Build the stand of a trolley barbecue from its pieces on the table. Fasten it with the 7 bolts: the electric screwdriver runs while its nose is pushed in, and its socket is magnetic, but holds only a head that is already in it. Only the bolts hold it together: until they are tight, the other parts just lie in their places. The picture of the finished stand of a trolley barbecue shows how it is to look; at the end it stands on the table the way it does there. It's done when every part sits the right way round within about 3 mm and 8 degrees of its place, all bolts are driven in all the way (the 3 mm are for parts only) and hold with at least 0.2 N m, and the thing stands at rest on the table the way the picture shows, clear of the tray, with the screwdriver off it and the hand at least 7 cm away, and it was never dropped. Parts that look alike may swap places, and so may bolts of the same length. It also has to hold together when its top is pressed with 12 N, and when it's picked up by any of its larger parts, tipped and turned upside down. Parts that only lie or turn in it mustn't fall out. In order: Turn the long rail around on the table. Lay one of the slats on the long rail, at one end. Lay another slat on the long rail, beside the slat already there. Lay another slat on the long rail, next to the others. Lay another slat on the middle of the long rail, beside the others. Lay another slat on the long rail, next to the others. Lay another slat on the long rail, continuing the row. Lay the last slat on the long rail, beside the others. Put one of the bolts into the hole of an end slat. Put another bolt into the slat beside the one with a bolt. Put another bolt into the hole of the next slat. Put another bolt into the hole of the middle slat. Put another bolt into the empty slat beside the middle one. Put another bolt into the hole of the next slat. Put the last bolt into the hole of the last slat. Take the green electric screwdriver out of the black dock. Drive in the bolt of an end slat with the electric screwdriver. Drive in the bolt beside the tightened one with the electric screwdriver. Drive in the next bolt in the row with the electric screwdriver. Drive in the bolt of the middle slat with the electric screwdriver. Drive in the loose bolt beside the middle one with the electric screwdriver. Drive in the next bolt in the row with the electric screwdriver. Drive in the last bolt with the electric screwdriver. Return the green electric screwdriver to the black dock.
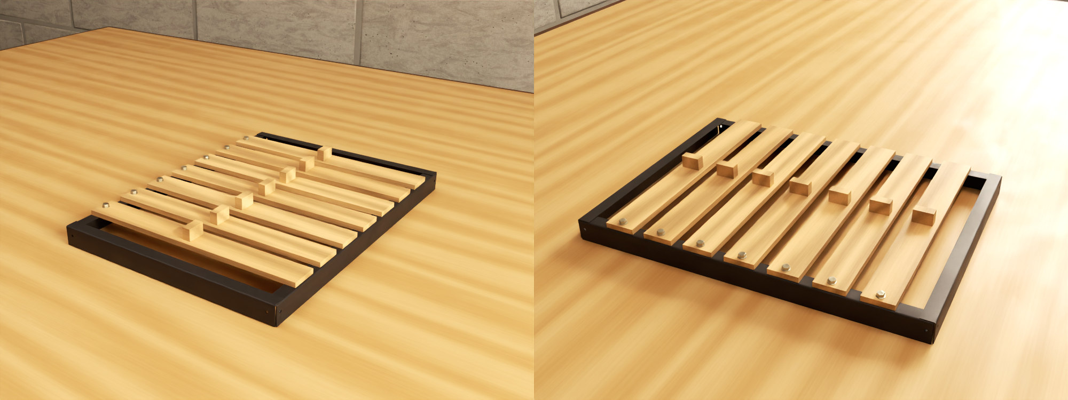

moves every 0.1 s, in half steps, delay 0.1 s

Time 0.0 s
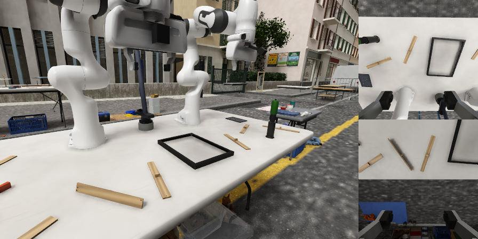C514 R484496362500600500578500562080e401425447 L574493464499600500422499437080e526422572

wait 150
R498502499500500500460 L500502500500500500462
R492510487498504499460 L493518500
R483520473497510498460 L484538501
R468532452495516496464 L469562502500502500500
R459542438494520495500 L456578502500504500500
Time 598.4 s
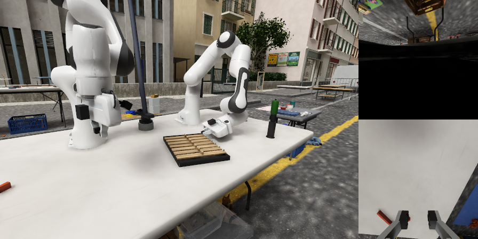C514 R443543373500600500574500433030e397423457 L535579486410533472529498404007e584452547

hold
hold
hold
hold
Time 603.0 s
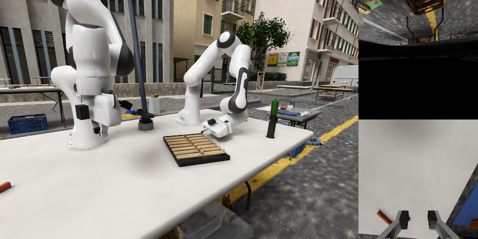C514 R443543373500600500574500433030e397423457 L535579486410533472529498404007e584452547

hold
L500502500500500500508
hold
hold
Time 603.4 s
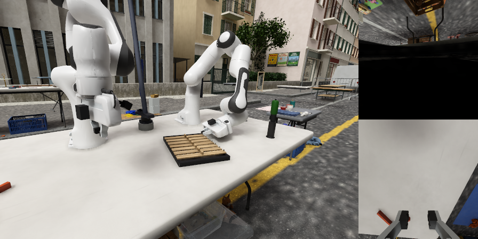C514 R443543373500600500574500433030e397423457 L535579486410533472529498404014e584452547

hold
R504500505501500498470e506500505 L500494500
R514500518505502496500 L498476499
R530500537508506493500 L502454497500500497500
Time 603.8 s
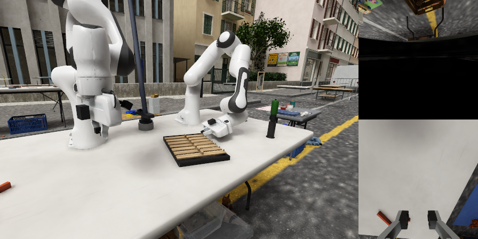C514 R444543375501600501574500433023e398423458 L535577486410533472529498404015e583450547

R550504554510508490500 L518434496502500494500
R562504568514510488500 L539426494504500488540
R567504577516510485500 L566430491508500479540
R569500581516512482500 L582438491510500473540
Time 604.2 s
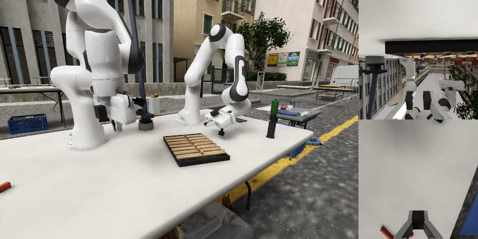C514 R456543388511599510569500428000e398423462 L542563484414542473529498404030e567436552

R572502581516512482500 L590442489510500470532
R572506581516510482500 L592444490510500470500
R572514581516510482500 L593446492510500470500
R572518578516510482500 L595450496508500469500
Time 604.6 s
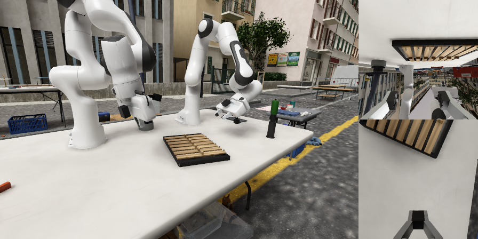C514 R472545405524595518563499422000e399423464 L561551482425562477529499404062e552428556

R570520577516510482500 L598454498508500469500
R570522577514510481500 L599454501510500470500
R571524575514512481500 L598454505510500470500
R573528576514512481500 L598454508510500470500
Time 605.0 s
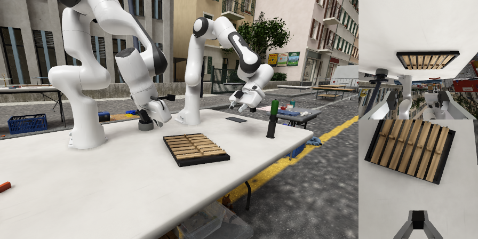C514 R487549421538589525556500417000e402424458 L582541483441579481529499404062e546426559

R571530575513512480500 L600454509510500470500
R571532575513510480500 L600456512511500468500
R570532574513510480500e552528429 L598456515509500467500
R570534574513512480500 L599458521509500467500
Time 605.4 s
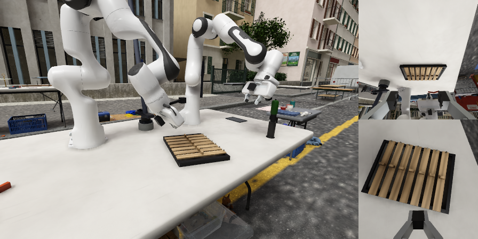C514 R502556436553580529549500413000e412428446 L603531485460591487529499404062e545425560

R568538573511512481500 L600464526510500470500
R559550566510510483500 L599470531510500470500
R542564548508508486500 L599474534511500468500
R524568528 L596474531511500468500
